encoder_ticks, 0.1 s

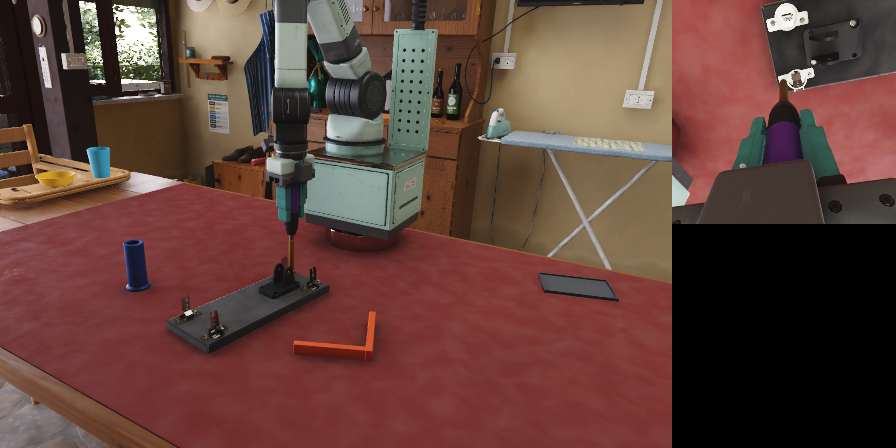R joints 9 29 15 139 -31 15 -47, 311 -10 916, -1 -1 -100, 99 -17 0, 30. Camera 1125 572 1240, -82 -47 -33, -51 86 2
2152,2373,2218,3633,1699,2219,1517,30

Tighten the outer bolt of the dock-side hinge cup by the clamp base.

2152,2373,2218,3633,1699,2219,1517,0
